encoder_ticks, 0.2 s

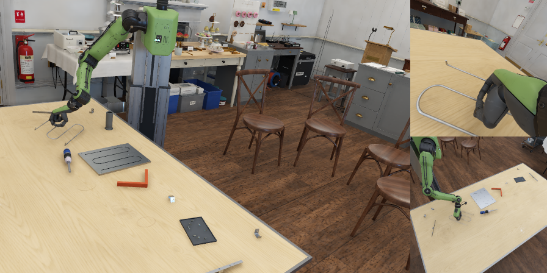R joints -20 40 86 -81 132, 252 -542 797, 15 -14 -98, -49 -87 5, 0, tips 17 41 105, 19 55 108, 7 45 64, -10 43 57. Torso joints 823. Base. Camera 2173 -431 1657, -86 33 -40, 29 94 15
1824,2498,3028,1123,3548,0,17,41,105,19,55,108,7,45,64,-10,43,57,823,0,0,2048

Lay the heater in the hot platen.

1801,2513,3064,1118,3573,0,21,59,92,23,37,94,7,45,63,-10,43,56,823,0,0,2048
